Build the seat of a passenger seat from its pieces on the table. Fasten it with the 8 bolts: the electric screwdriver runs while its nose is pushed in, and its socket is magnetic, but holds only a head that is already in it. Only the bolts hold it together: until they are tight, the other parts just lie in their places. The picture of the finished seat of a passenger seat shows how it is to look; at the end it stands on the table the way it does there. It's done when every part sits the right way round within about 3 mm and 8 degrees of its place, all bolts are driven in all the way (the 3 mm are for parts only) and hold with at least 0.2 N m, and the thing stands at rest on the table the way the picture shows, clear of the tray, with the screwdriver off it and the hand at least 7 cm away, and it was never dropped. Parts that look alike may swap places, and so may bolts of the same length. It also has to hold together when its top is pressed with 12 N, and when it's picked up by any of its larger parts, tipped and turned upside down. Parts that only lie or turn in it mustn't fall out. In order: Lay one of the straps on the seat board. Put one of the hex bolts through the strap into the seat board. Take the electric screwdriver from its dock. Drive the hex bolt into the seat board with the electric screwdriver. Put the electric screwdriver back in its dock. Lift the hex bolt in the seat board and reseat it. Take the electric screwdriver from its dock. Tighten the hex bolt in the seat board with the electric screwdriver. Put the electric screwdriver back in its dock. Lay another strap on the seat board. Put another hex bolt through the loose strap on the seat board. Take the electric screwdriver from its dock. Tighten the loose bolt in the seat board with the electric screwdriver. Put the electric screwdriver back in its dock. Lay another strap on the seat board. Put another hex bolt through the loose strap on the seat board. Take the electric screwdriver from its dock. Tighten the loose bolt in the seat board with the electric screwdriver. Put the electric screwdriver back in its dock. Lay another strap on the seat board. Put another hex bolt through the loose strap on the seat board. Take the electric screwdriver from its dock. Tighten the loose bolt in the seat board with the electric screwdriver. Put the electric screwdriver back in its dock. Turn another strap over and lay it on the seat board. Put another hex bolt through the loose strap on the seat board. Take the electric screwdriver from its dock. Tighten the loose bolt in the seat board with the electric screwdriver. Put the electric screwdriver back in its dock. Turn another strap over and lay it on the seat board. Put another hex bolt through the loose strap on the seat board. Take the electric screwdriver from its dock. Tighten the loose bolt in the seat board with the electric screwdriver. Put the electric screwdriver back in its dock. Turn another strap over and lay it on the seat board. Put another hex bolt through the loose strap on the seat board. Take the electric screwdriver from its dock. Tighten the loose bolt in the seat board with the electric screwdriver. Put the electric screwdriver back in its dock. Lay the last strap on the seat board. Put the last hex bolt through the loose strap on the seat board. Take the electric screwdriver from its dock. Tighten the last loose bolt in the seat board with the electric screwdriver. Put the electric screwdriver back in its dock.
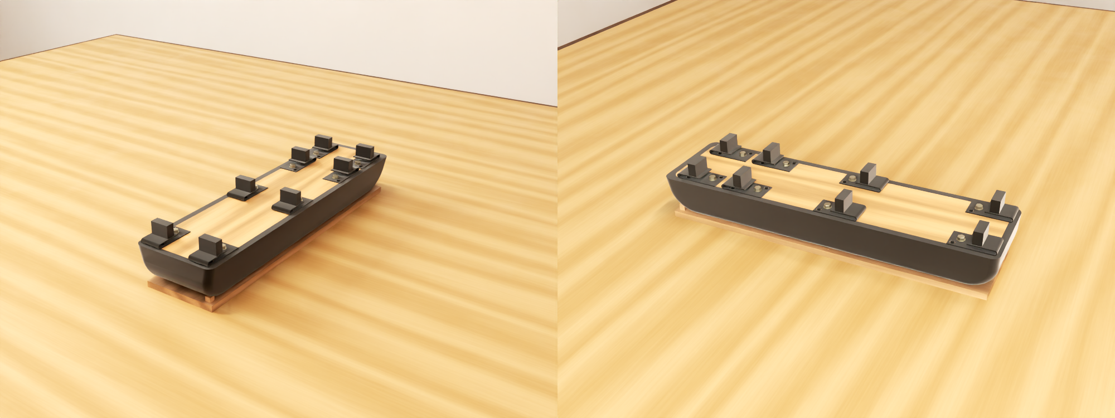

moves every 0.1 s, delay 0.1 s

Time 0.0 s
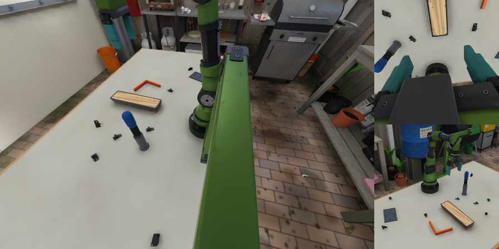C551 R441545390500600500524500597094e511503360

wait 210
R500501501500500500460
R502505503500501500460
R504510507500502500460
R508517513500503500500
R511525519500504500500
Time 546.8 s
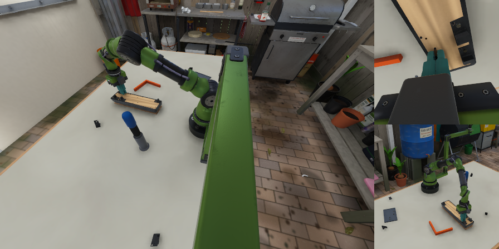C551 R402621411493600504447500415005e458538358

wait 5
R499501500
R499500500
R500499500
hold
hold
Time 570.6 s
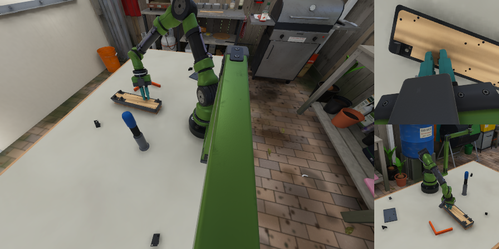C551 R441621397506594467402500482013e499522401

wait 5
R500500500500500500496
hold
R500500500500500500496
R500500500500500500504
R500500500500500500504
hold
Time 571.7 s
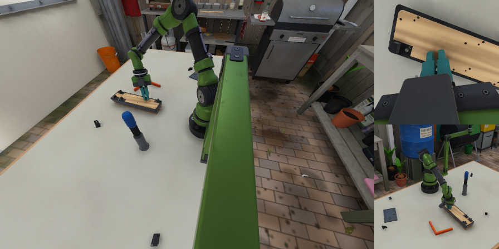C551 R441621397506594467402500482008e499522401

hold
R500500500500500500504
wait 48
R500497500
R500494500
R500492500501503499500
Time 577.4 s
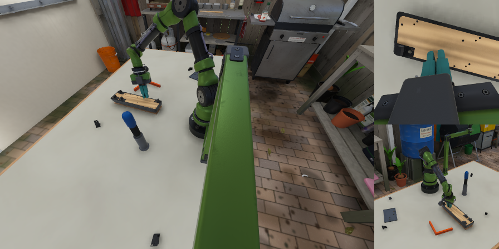C551 R441617396506595468400505495006e499519398

R499497497507530489500
R500498497508531489500
R500498497508531490500
R499499498508532491500
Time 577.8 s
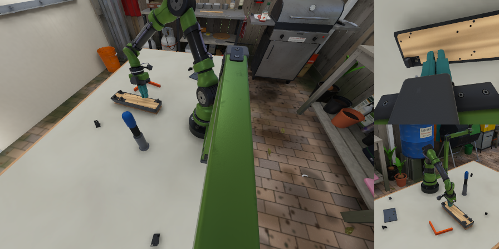C551 R440616395509596475410519539006e496516391

R498499498508532491500
R498499497508532492500
R499500497509533493500
R499500498509533493500
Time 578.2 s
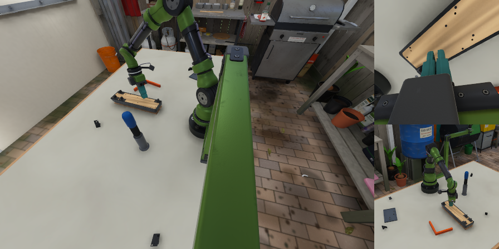C551 R440615394512598482441522578006e494514385

R499500498509533493500
R499500497509533494500
R499500497509532495500
R498500498509532495500
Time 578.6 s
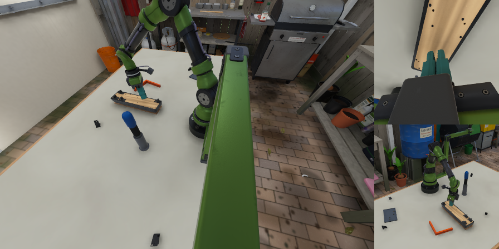C551 R439615393514598489488513598006e491513380

R499500499509533495500
R499500498510533496500
R499499498511533497500
R500499497511533498500
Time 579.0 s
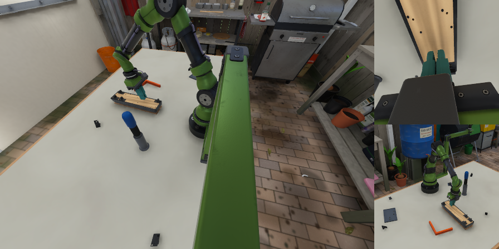C551 R439615392517598496542496590006e488513374

R500500497510533498500
R499500497510532499500
R499500497511532499500
R499500498511533500500
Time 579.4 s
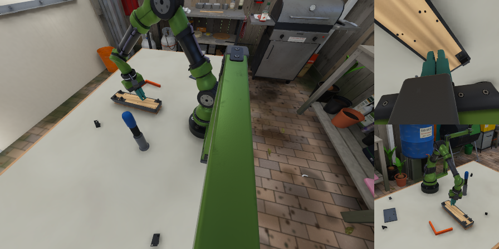C551 R438615391519598502576484563006e487512370

R499501498511533500500
R499501498512533501500
R499500498512532502500
R500500498512532502500
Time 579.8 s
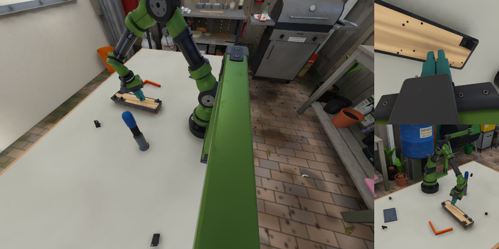C551 R438615390521597509596478516006e485513365

R500501498512532502500
R499502498512532503500
R498502497512532504500
R498502497512530505500
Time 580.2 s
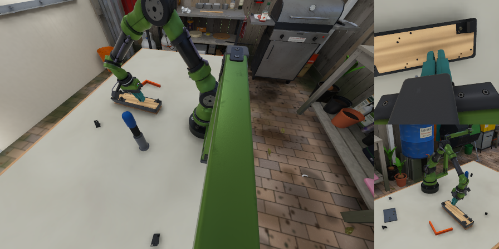C551 R438616389524596516592483466006e483513361

R499504498512527504500
R500506498509522503500
R500506498506516503500
R500507500504509502500
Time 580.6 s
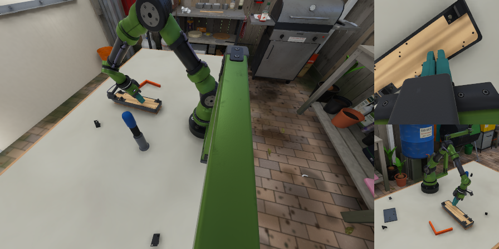C551 R437617388526594521572496430006e480515356

R500508500502503501514
R500506500500501500505
hold
hold
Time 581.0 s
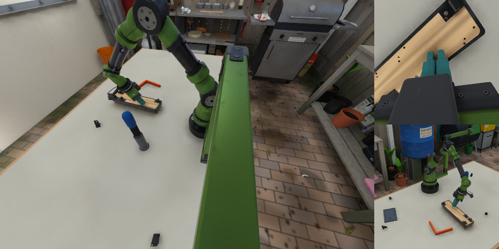C551 R437620388526594523565500424006e478516355

R500500500
hold
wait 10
R500500500501500500500
R499499500503500498500
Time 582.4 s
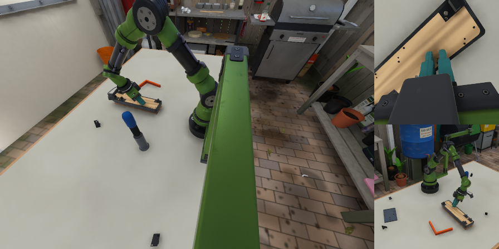C551 R437620388526594523565500424011e478516355

R499499499505500494500
R499498499509500490500e485512492
R499497499512500486500
R498497498515500483500
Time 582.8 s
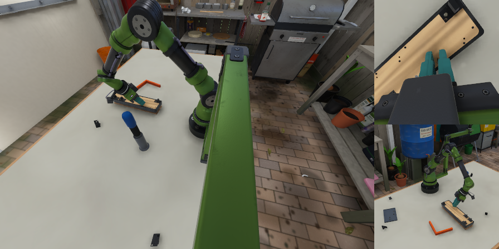C551 R437619387536588532565500424011e475519353

R497498498517500481500
R497499498517499481500
R498499499517500481500
R499499498516500481500
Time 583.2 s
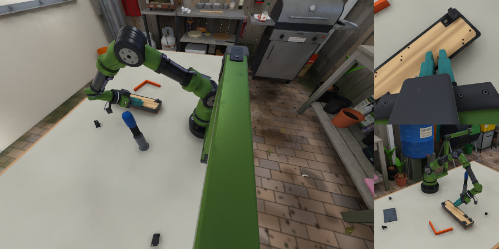C551 R435618386560560553566501424011e460536342

R500500497515500483500
R500500499512500487500
R499500500508500491500
R500500501504500495500
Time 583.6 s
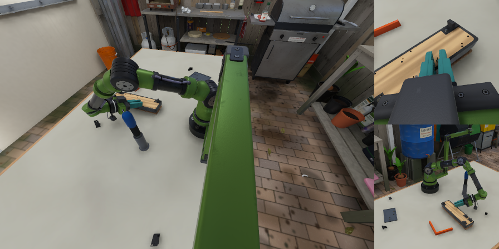C551 R435618386570537561566500425011e454550336

R501500502502500498500
hold
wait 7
R500500500500500500497
hold
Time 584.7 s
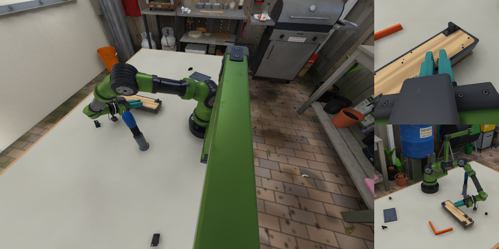C551 R435618386571534562566501425011e454551336

hold
hold
hold
hold
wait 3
